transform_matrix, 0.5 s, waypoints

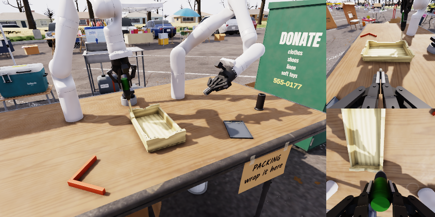R 276 -64 219, -11 11 -99, 0 -99 -11, 33. L 420 303 163, 1 -87 -49, -100 -1 -1, 2. Camera 1073 -218 460, -83 35 -43, 41 91 -4
right matrix: 0.994 0.002 -0.107 0.276 0.014 -0.994 0.108 -0.064 -0.107 -0.108 -0.988 0.219; gripper: 0.033
left matrix: -0.001 -1.000 0.011 0.420 -0.486 -0.009 -0.874 0.303 0.874 -0.007 -0.486 0.163; gripper: 0.002

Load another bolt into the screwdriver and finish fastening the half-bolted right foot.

right matrix: 0.961 -0.038 -0.274 0.300 0.049 -0.951 0.304 -0.097 -0.273 -0.305 -0.912 0.209; gripper: 0.000
left matrix: -0.001 -1.000 0.011 0.420 -0.485 -0.009 -0.875 0.303 0.875 -0.006 -0.485 0.163; gripper: 0.000
